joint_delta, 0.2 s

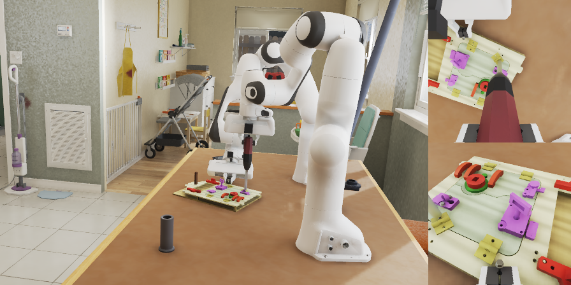R joints -9 29 26 145 98 47 8, 408 -115 38, 0 87 -50, 100 1 0, 2. L joints 8 -5 48 138 4 45 -37, 328 -41 232, 0 0 -100, -100 0 0, 34. Camera 208 1623 590, 15 -96 -22, -99 -16 4

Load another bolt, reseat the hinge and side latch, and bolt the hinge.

R502507499497503495496498 L501498499501504498497466
